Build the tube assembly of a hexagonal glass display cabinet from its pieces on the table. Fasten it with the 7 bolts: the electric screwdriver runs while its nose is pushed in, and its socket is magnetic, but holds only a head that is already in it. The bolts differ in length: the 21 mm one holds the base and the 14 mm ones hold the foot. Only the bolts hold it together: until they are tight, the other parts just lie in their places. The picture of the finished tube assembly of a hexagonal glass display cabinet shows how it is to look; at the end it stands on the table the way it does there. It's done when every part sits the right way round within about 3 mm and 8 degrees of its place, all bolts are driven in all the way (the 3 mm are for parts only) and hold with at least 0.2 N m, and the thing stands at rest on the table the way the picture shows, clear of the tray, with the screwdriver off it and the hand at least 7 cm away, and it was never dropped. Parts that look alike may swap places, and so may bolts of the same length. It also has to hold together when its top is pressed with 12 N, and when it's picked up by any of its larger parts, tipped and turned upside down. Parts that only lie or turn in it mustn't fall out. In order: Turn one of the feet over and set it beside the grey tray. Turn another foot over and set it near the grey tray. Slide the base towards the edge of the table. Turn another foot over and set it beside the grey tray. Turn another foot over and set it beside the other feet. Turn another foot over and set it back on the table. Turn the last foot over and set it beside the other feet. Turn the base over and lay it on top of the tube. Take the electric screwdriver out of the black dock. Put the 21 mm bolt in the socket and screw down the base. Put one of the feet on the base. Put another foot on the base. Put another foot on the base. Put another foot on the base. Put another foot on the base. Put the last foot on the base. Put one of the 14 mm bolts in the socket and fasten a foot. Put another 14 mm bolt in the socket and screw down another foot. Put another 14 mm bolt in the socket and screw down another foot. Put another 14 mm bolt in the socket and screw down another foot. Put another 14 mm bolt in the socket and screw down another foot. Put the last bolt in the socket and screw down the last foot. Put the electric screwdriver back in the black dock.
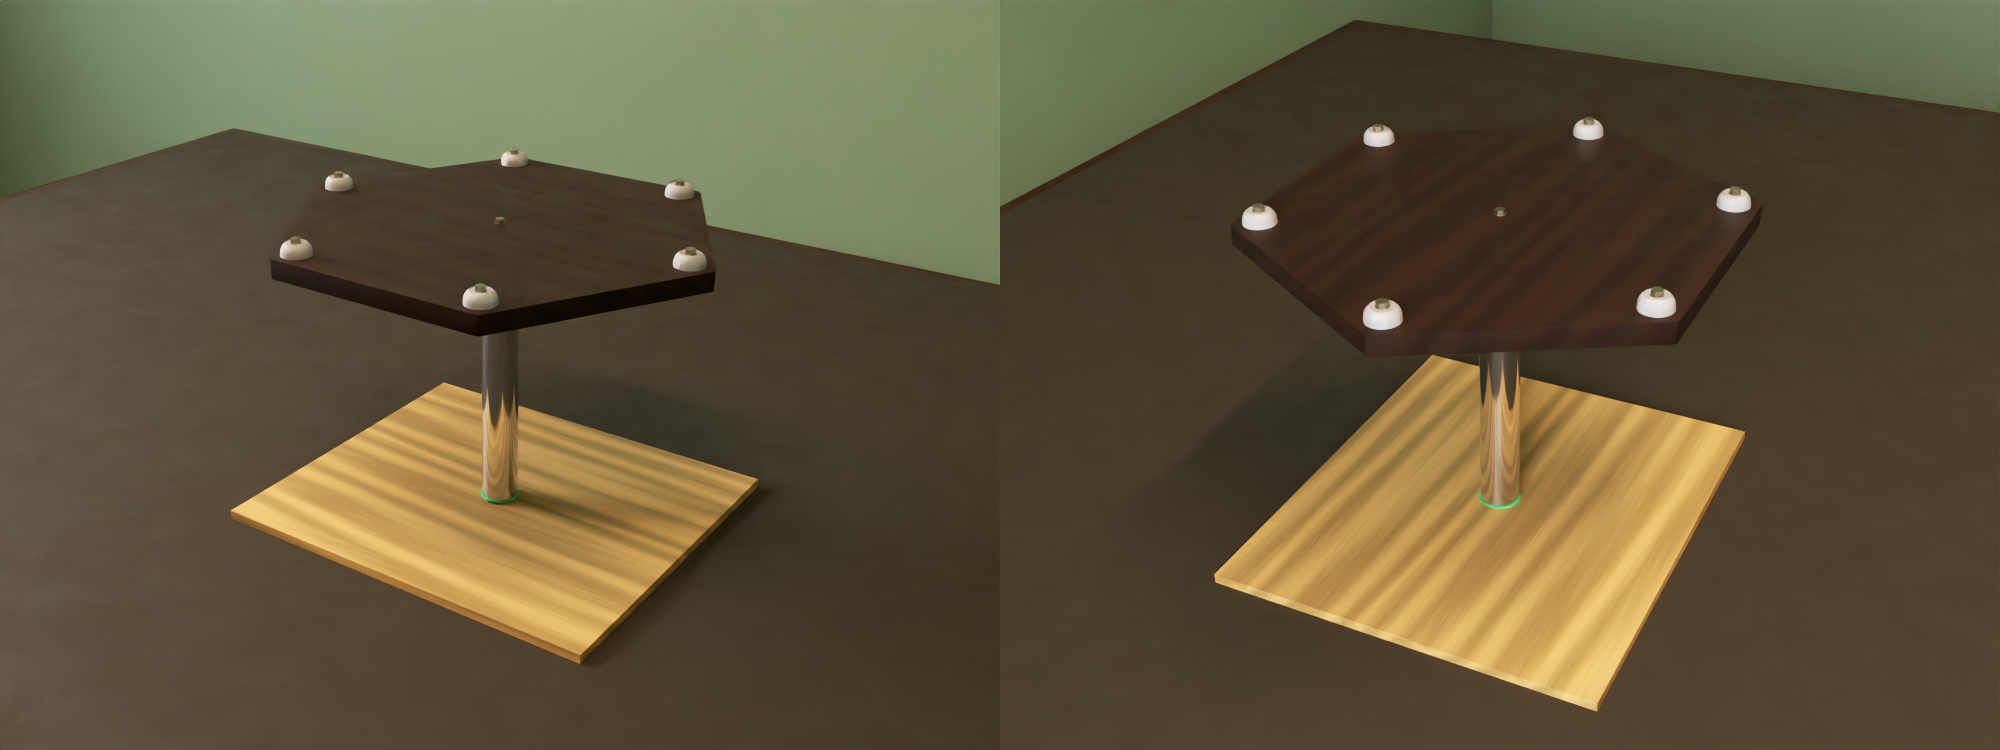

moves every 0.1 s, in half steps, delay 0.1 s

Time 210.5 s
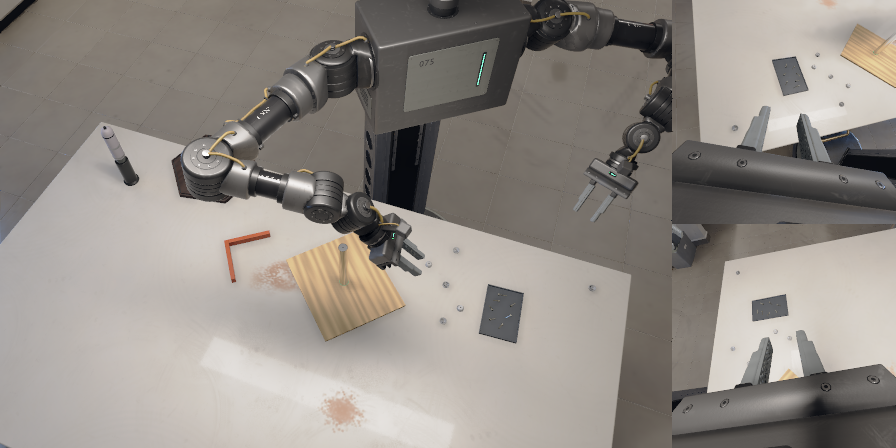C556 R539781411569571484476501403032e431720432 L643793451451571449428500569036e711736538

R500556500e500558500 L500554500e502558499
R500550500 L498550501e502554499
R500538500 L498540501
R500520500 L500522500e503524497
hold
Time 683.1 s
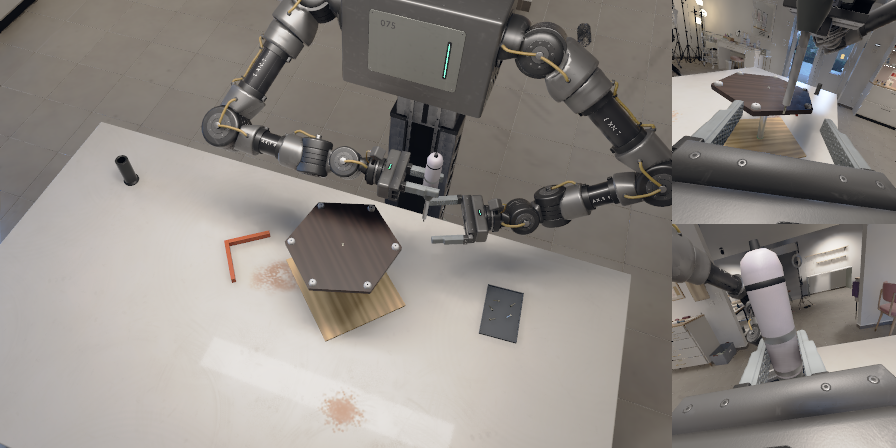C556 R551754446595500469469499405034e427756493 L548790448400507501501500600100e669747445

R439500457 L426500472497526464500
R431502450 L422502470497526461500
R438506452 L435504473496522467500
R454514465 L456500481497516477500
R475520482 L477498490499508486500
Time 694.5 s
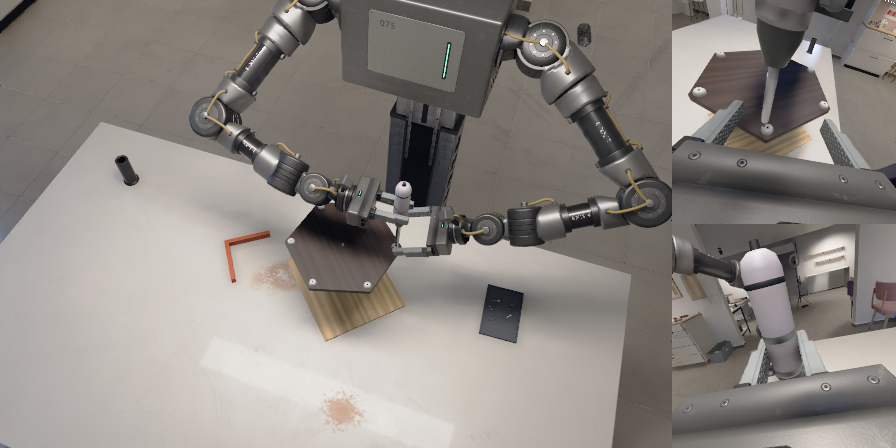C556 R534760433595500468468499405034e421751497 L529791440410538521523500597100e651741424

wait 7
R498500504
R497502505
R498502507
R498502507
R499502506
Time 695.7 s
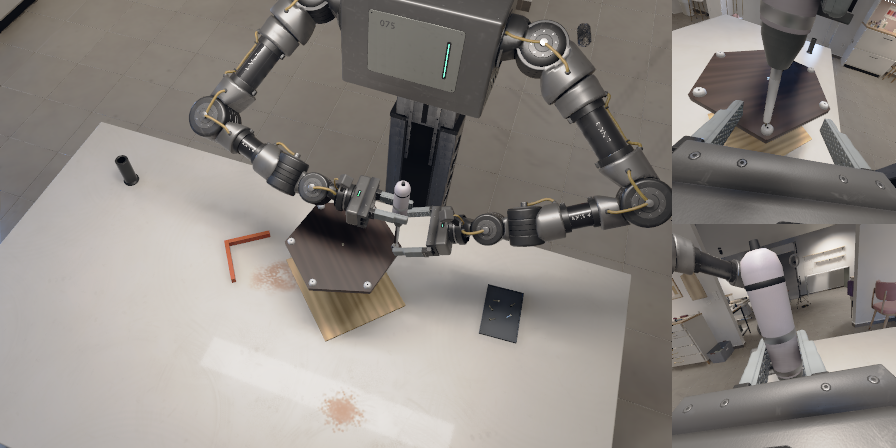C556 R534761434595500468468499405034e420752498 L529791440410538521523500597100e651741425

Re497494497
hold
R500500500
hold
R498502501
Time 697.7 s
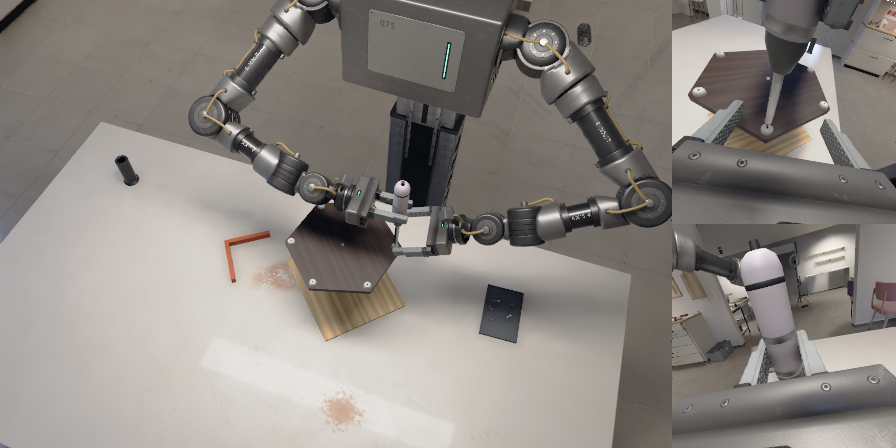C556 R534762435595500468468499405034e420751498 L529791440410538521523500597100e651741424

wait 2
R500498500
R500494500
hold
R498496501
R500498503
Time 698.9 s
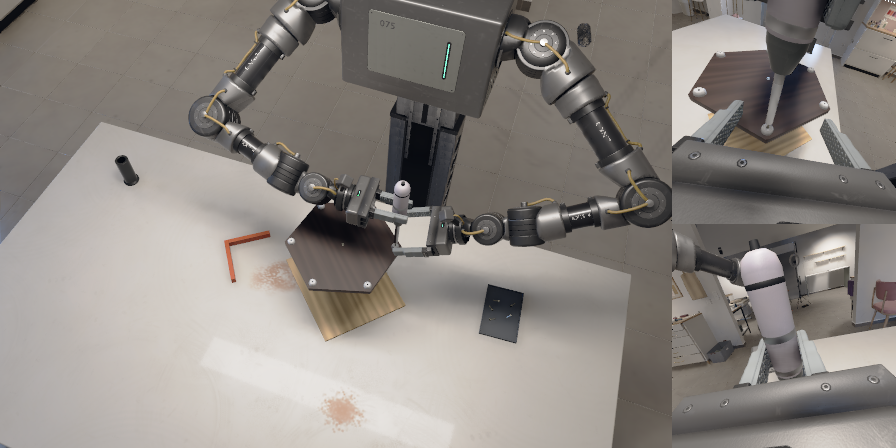C556 R534762435595500468468499405034e420751498 L529791440410538521523500597100e651741424

R500500500
hold
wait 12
R500500500
R500502500
R501504502
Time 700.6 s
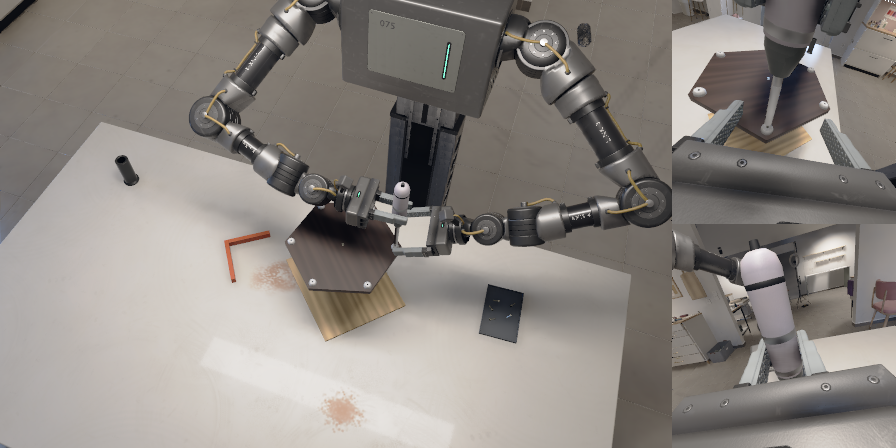C556 R534763434595500468468499405034e420752498 L529791440410538521523500597100e651741424

R501504502
hold
R500500500
R500500500
R500502500
hold
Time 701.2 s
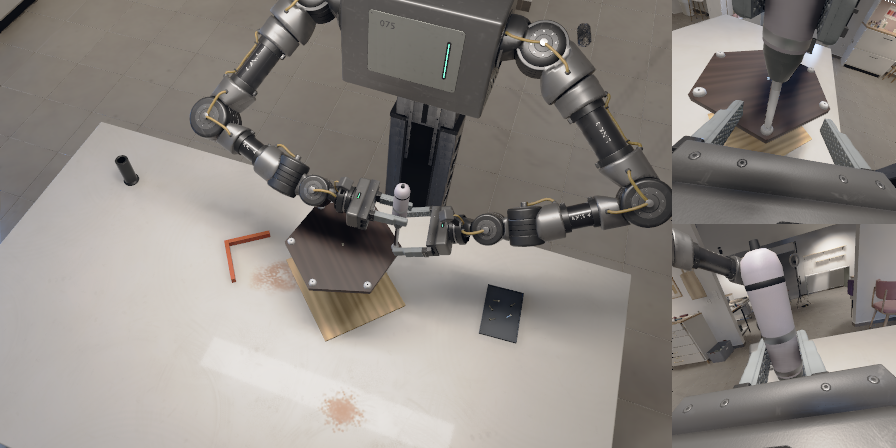C556 R534764434595500468468499405034e420752498 L529791440410538521523500597100e651741424

hold
hold
hold
hold
hold
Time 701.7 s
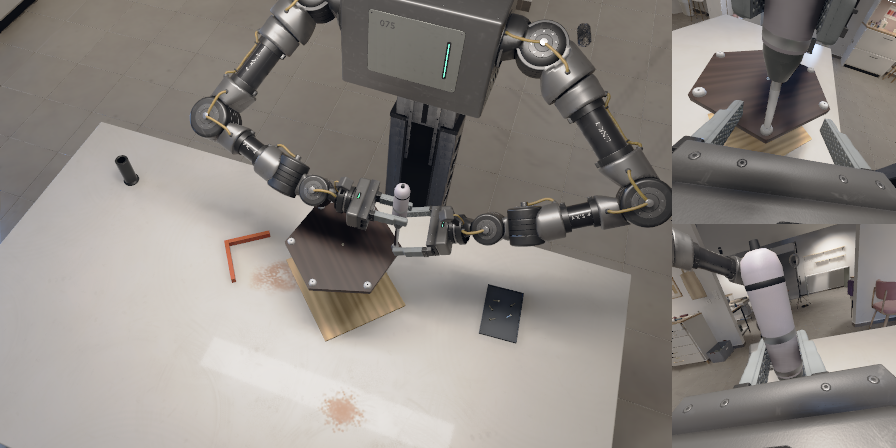C556 R534764434595500468468499405034e420752498 L529791440410538521523500597100e651741424

hold
hold
hold
hold
hold
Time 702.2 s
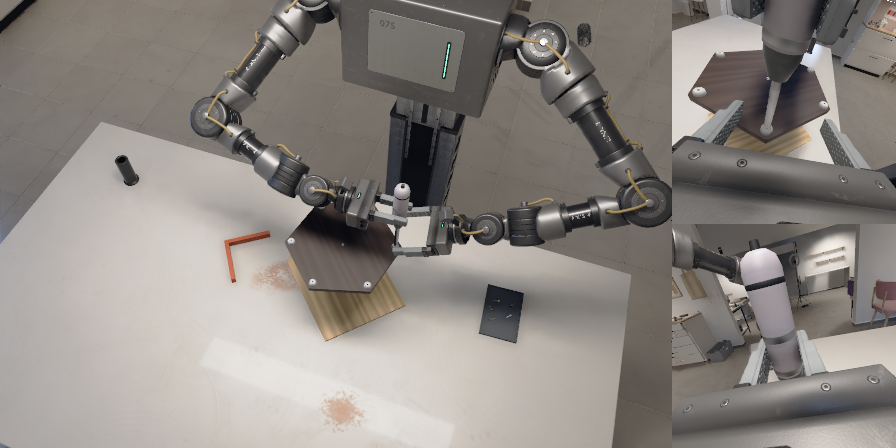C556 R534764434595500468468499405034e420752498 L529791440410538521523500597100e651741424

hold
hold
hold
hold
hold
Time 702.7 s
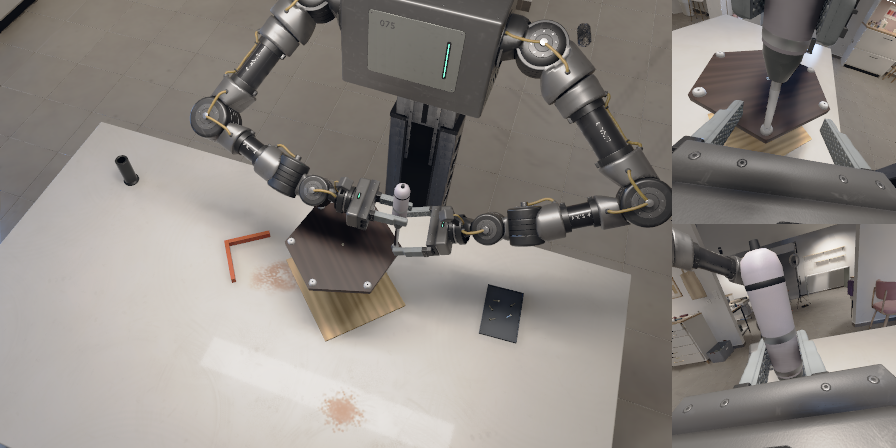C556 R534764434595500468468499405034e420752498 L529791440410538521523500597100e651741424

R501500502
R503500503
hold
hold
hold
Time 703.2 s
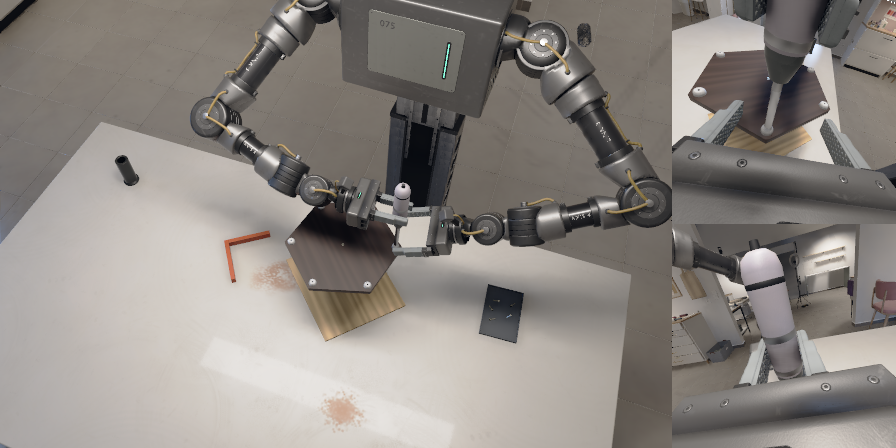C556 R534764435595500468468499405034e420752498 L529791440410538521523500597100e651741424

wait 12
R501500502
R501502502
R500506500
R500508500
R500508500
hold
R500508500
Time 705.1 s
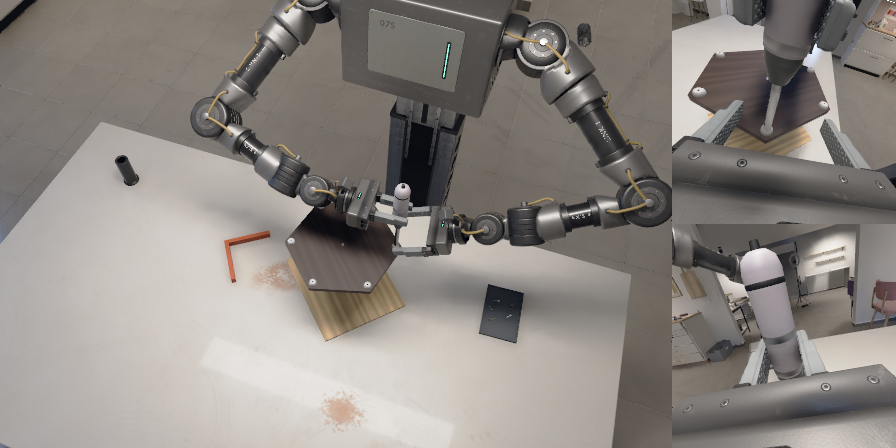C556 R534765435595500468468499405034e421753498 L529791440410538521523500597100e651741424

hold
hold
R500506500
R500508500
hold
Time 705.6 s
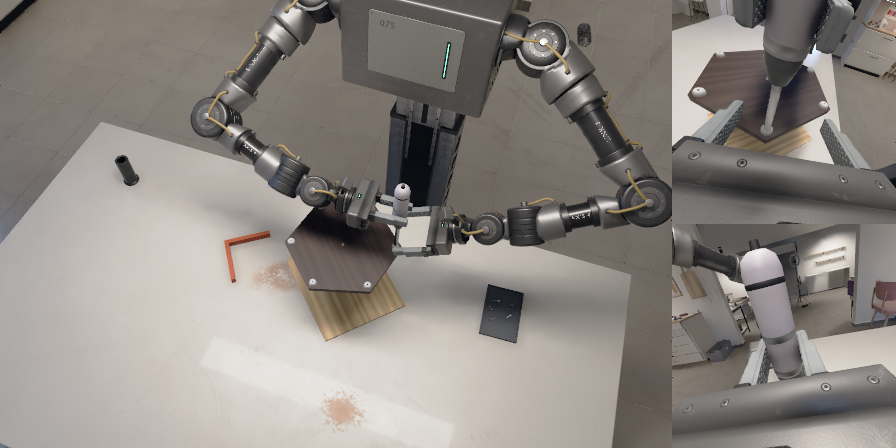C556 R534765435595500468468499405034e421753498 L529791440410538521523500597100e651741424

R500508500
hold
R500508500
hold
hold
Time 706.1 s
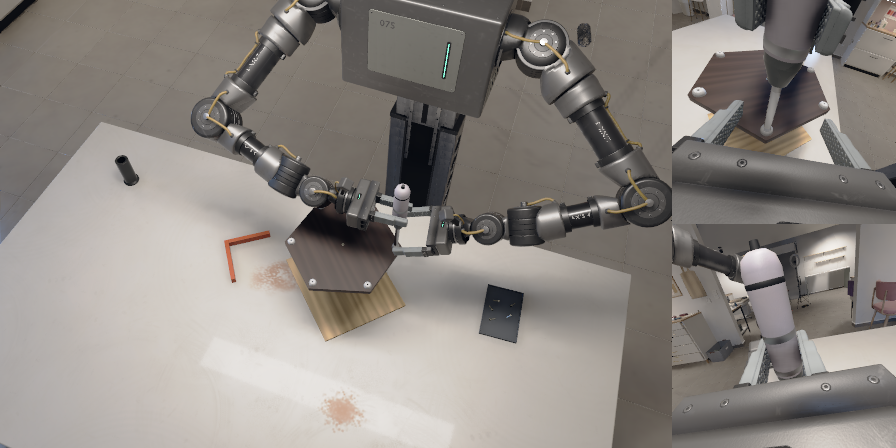C556 R534765435595500469469498405034e421753498 L529791440410538521523500597100e651741424

hold
hold
hold
Re512532518
R500508500
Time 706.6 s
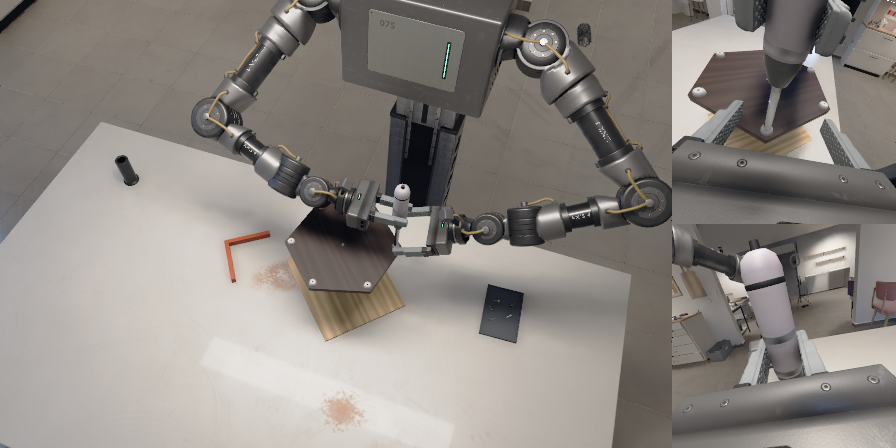C556 R534765435595500469469498405034e421753498 L529791440410538521523500597100e651741424

hold
R499508498
hold
hold
R500508500
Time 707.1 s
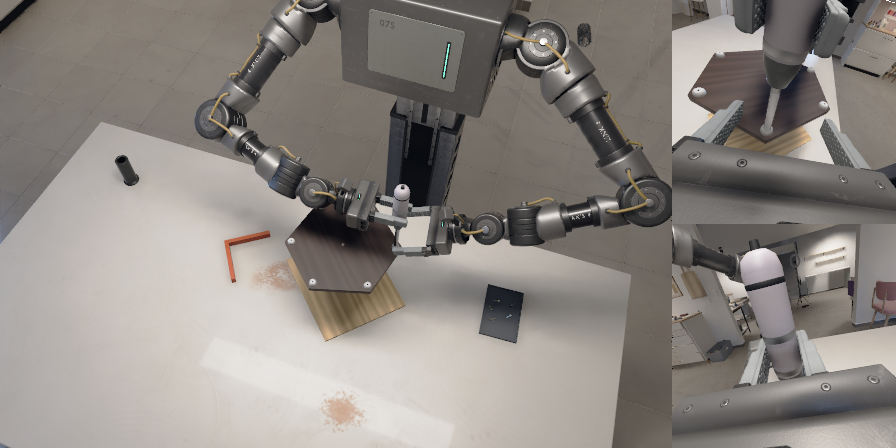C556 R534765435595500469469499405034e422757500 L529791440410538521523500597100e651741425

R500508500
hold
R500510500
hold
hold
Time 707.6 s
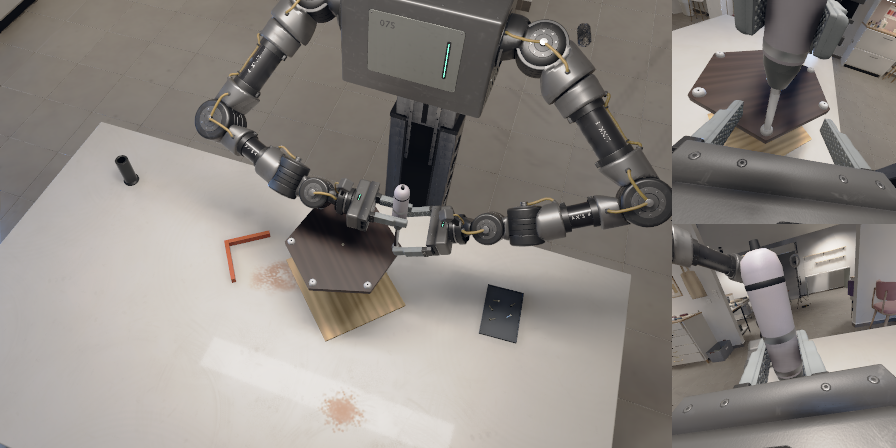C556 R534766435595500469469499405034e422757501 L529791440410538521523500597100e651741424

hold
hold
hold
hold
hold
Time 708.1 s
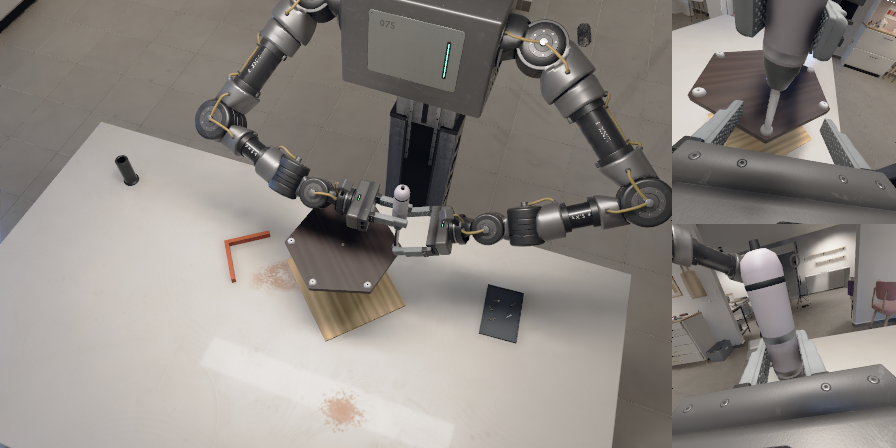C556 R534766435595500469469498405034e422757501 L529791440410538521523500597100e651741424

R500510500
hold
hold
hold
hold
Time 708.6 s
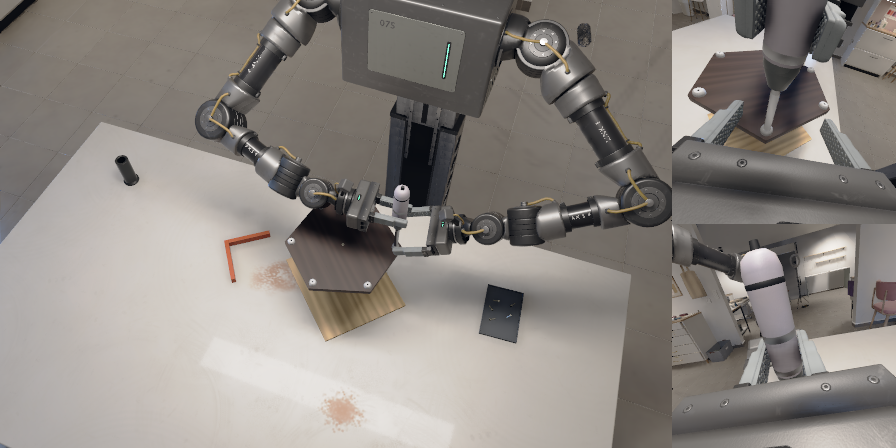C556 R534766435595500469469498405034e422757501 L529791440410538521523500597100e651741424

hold
hold
hold
hold
hold
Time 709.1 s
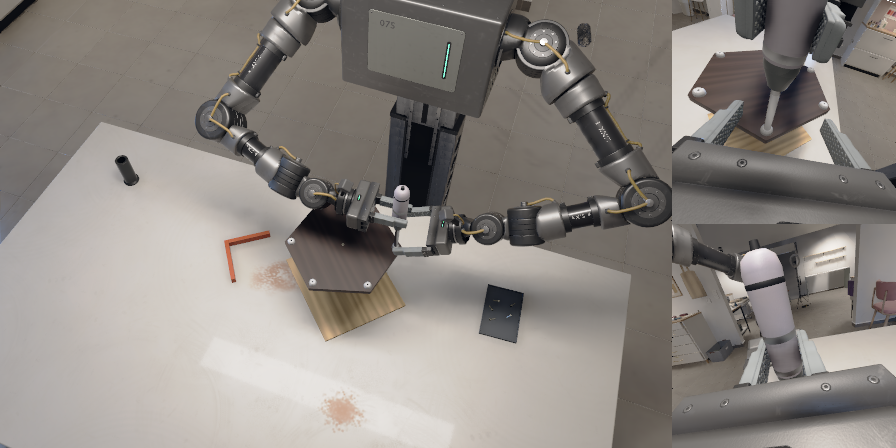C556 R534766435595500469469499405034e422757501 L529791440410538521523500597100e651741424

R500510500
hold
hold
hold
hold
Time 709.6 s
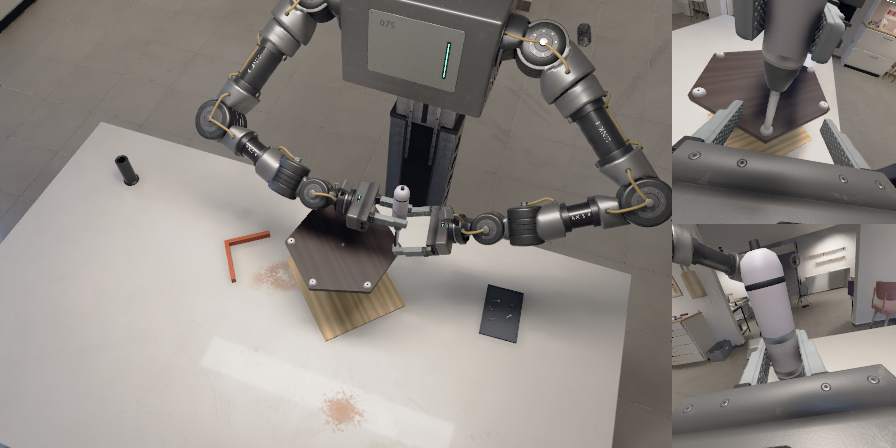C556 R534766435595500469469498405034e422757501 L529791440410538521523500597100e651741424

hold
hold
hold
hold
L502498499
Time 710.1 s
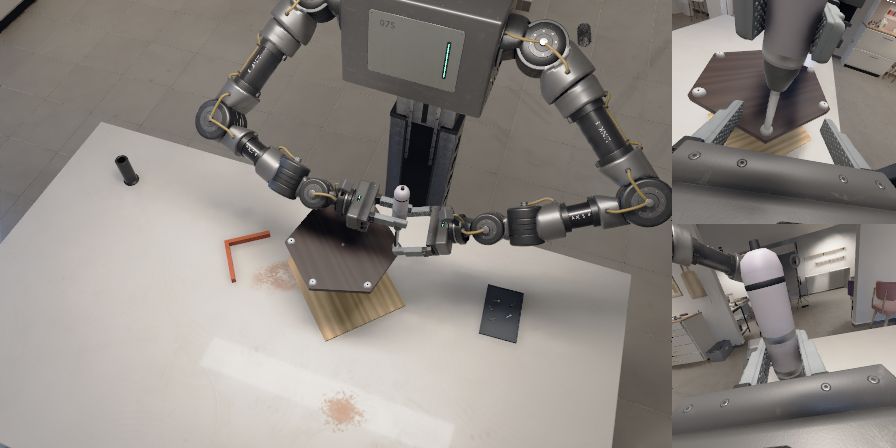C556 R534766435595500469469498405034e422757501 L529791440410538521523500597100e651741424

L510496497
L523490494500502500460
L546484486500502500460
L565480481500500497460
L576490477501498492460
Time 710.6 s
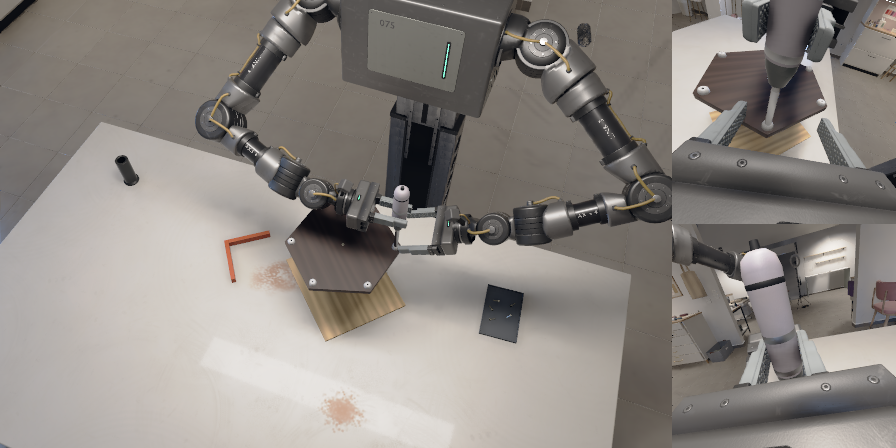C556 R534766435595499469469499405034e422757501 L534789439410538522524500597085e655738426

L578508476502496483460
L577536468503494469468
L576560467506492457500
L577580461506488447500e500472490
L579590457505486442500
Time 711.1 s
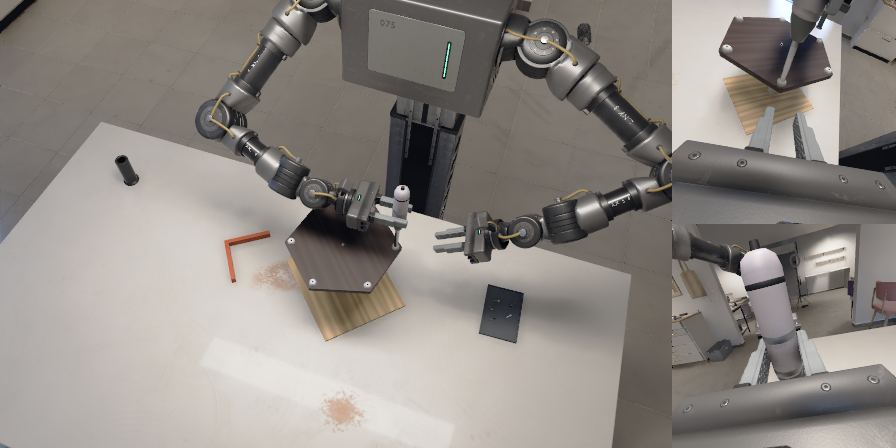C556 R534766435595500469469498405034e422757501 L553794432418555519519494598026e666728430

L579592454502484442500
L580592456501482440500
L580590456499480442500
L579588454498480443500
L580588453496480441500
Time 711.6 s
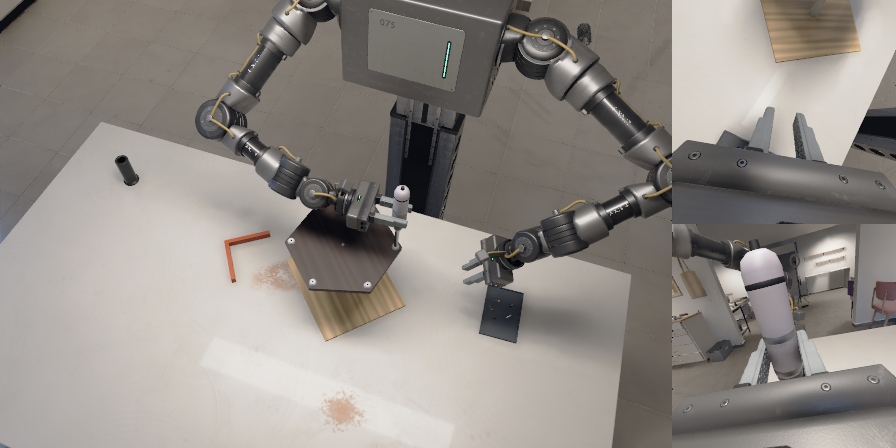C556 R534766435595500469469498405034e422757501 L571814423447584512501487599026e661726426

L579586454493480441500e435518460
L569578462493482449500
L555570469493484459500
L539564481495488471500
L524554488495492481500
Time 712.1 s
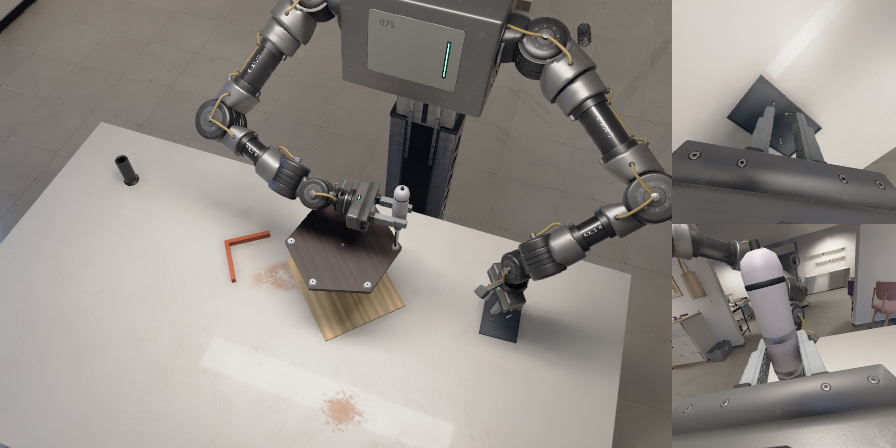C556 R534766435595499469469499405034e422757501 L591836411491600502479496598026e647731418

L512540496
L505526496
hold
L500504500
hold
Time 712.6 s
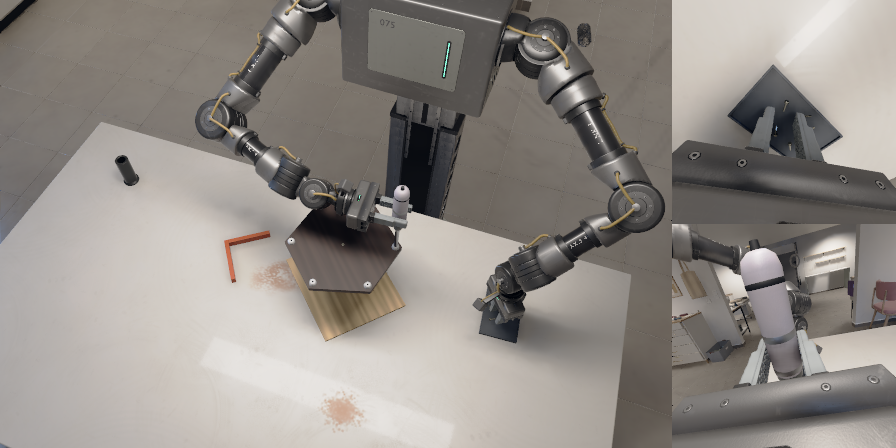C556 R534766435595500469469498405034e422757501 L594845410500600500475500597026e643736418

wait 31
L500502500500500500497
L500506500
L499508498500502500497
L499510498
L499508498500500500497
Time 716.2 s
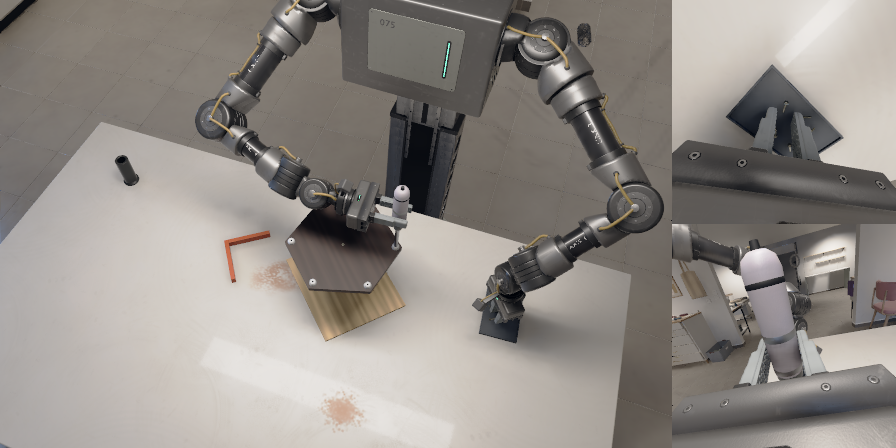C556 R534766435595499469469498405034e422757501 L594845410500600500476500597020e642737418

L500508500
L500508500500500500497
L502510499
L502510499500500500497
L502510499
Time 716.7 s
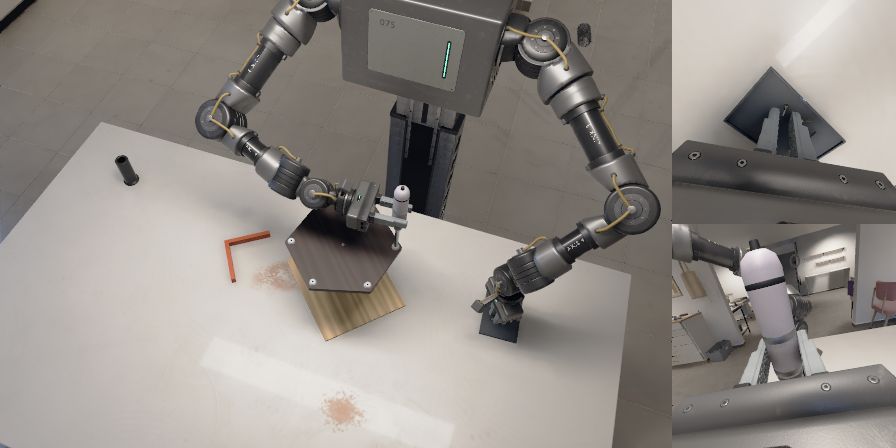C556 R534766435595499469469498405034e422757501 L594848410500600500476500597014e641738418

L500510500
L500510500
L500508500
hold
L500500500500500500503
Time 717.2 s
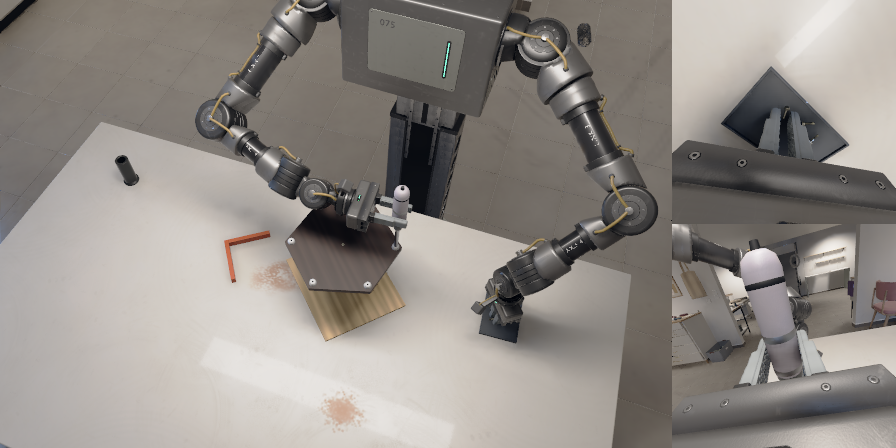C556 R534766435595499469468498405034e422757501 L594849410500600500476500597011e641739418

L500500500500500500503
L500500500500500500497
hold
hold
hold
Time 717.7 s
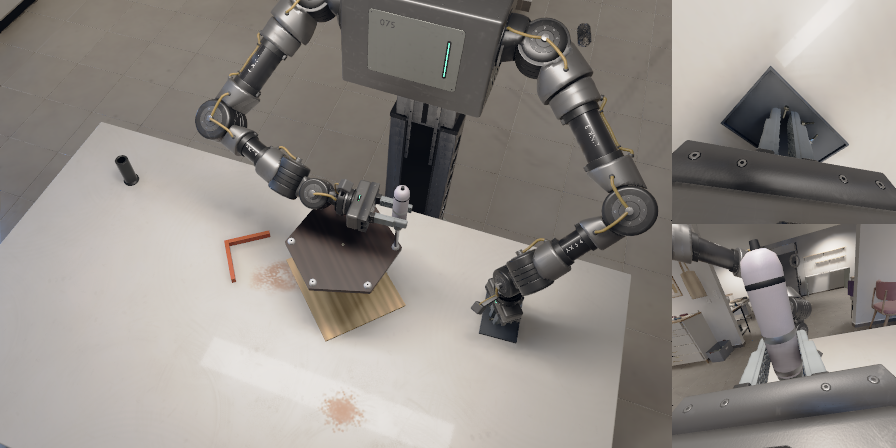C556 R534766435595499469469498405034e422757501 L595849410500600500476500597011e641739418

L500500497500500500497
hold
L500500500500500500497
hold
L500502500
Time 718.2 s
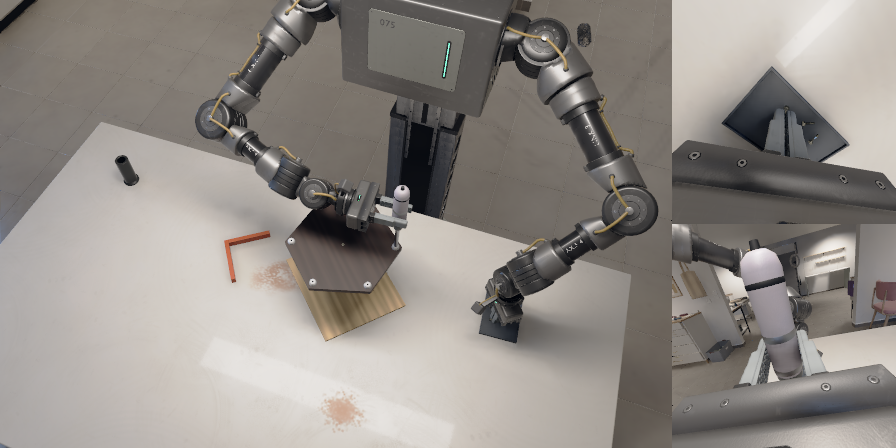C556 R534766435595499469469499405034e422757501 L595849410500600499476500597002e641739418

hold
hold
hold
hold
hold
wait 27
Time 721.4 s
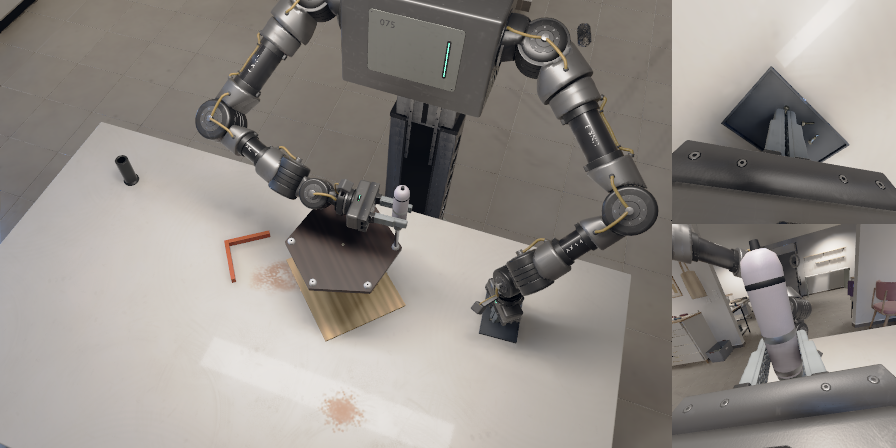C556 R534766435595499469469498405034e422757501 L595849410500600499476501597002e641739418

hold
hold
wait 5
R500508500 L500498500
R502506499 L500492500
R502504499 L500482500
